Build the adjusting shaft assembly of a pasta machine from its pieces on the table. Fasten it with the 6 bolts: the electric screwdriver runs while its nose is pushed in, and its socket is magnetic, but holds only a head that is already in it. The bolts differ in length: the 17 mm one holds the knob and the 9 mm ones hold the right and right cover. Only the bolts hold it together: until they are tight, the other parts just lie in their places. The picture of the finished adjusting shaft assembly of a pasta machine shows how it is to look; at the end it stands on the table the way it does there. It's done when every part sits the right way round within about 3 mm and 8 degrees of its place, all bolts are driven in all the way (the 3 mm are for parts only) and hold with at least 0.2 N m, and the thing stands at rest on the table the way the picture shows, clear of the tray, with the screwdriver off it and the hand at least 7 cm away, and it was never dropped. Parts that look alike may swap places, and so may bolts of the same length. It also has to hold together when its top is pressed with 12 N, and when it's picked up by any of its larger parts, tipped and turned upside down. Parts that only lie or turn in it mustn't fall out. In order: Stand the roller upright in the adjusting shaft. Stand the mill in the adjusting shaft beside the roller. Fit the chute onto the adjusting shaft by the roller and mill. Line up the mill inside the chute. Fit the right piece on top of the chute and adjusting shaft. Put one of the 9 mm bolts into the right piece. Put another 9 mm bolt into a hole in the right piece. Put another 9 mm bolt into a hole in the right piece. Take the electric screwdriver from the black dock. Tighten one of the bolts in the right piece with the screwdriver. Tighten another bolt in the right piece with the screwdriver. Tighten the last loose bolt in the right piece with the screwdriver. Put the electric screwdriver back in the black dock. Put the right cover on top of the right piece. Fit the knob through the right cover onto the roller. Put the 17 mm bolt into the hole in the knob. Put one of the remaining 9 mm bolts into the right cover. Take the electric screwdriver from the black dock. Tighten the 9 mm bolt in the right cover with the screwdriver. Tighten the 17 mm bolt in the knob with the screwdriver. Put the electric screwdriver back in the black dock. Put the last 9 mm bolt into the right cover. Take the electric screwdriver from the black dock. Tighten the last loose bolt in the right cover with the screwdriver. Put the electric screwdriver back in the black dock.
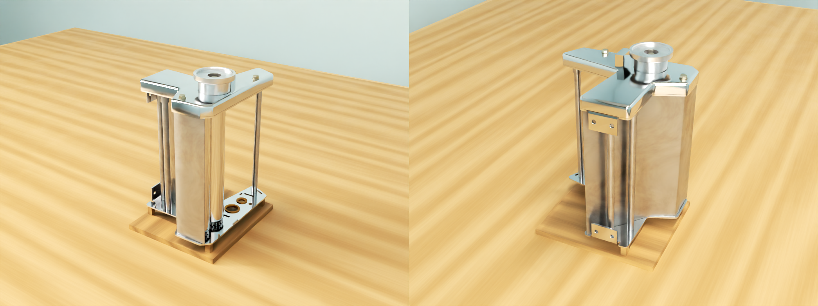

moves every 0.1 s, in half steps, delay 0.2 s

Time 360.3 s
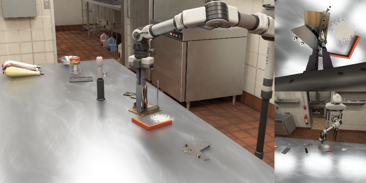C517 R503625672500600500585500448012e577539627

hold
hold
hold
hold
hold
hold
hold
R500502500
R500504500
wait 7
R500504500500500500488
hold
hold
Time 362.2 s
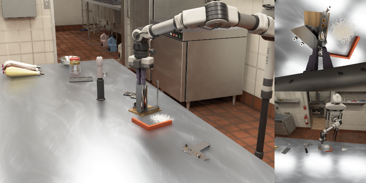C517 R503625672500600500586500448012e577539627

hold
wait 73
R500504498
R500504496
R502504494
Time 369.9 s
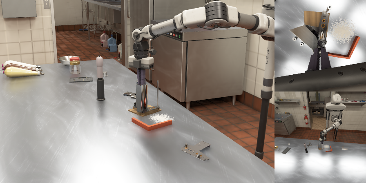C517 R503625672500600500585500448006e577539628

R502504494500510500500
R502504496500524500500
R500504498500534500500
R500504498500538500500
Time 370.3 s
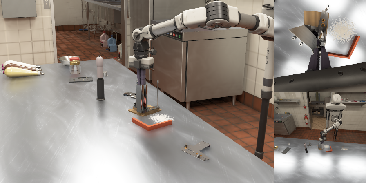C517 R503625671500600501584500446006e578539627

R500504498500540500500
R502504498500538500500
R502504498500538500500
R502504498500538500500
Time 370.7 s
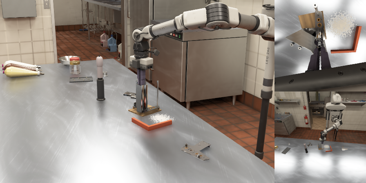C517 R504625671500600501567500426006e578541626

R500504498500538500500
R500504498500538500500
R500504498500520500500
R500504500500490500500
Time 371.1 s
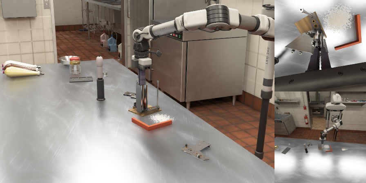C517 R504625671500600501544500410006e578542625

R500504500500470500500
R500504500500462500500
R500504500500462500500
R500504500500462500500
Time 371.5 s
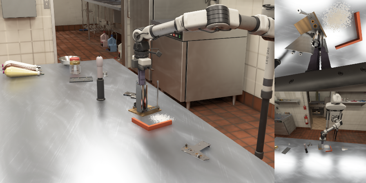C517 R504625671500600501546501411006e578542625

R500504500500482500500
R502506500500512498500
R502504498500530498500
R500504498500536500500
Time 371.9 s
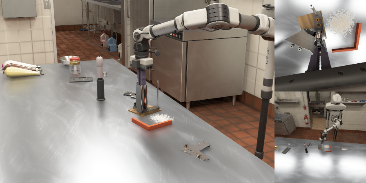C517 R504625671499600501565501424006e578541625

R500504498500536500500
R502504498500532500500
R500504498500522500500
hold
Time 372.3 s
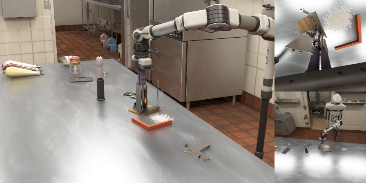C517 R504625671500600501545501411006e578542625

R500504500500504500500
hold
hold
hold
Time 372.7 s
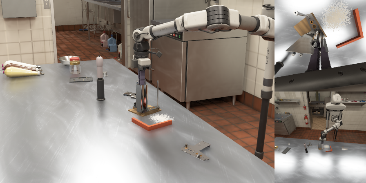C517 R504625671500600501536501407006e578543625

hold
Re500510496
hold
hold
hold
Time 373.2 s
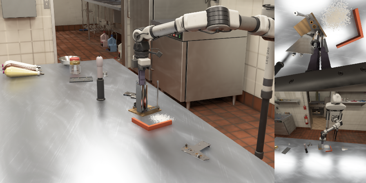C517 R504625671500600501535501406006e578543624

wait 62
R500504500500500500515
R500504500500500500506
hold
hold
hold
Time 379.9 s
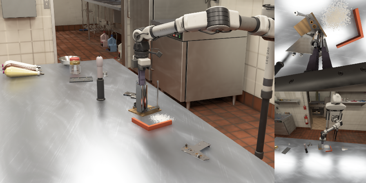C517 R504625671500600501535501406017e578544624

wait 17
R502502498
R502498498
R500492498
R498486500
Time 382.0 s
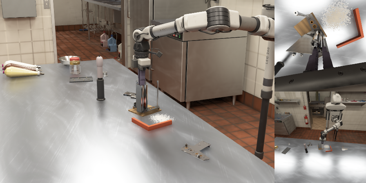C517 R504625671500600501535501406012e578543624

R500484500
R500488502
hold
hold
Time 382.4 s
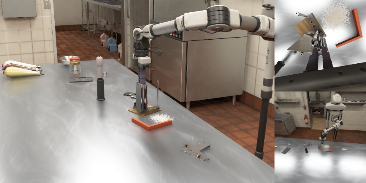C517 R504622671500600501535501406012e579542624

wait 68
R500506498
R500514498
R500514498
R500510500
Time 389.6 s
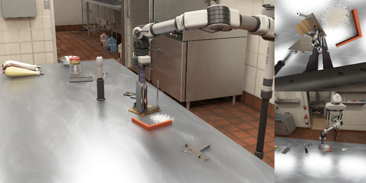C517 R504622671500600501535501406012e579542624

hold
hold
hold
hold
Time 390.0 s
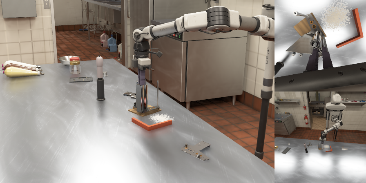C517 R504624670500600501535501406012e578543624

hold
hold
hold
hold
R500500500500500500488
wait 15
R500500500500500500515
R500500500500500500506
hold
hold
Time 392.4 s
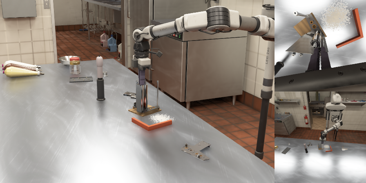C517 R504624670500600501535501406006e578543624

hold
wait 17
R500498500
R500494500
R500482500
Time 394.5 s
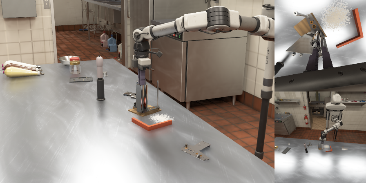C517 R504624670500600501535501406012e578543624

R502470500
R510466500
R520468497
R526476495
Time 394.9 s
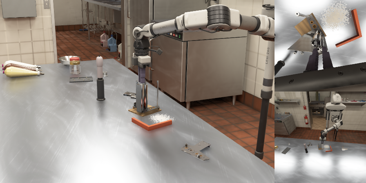C517 R504621670500600501535501406012e579541624

R526482493
R518490495
hold
hold
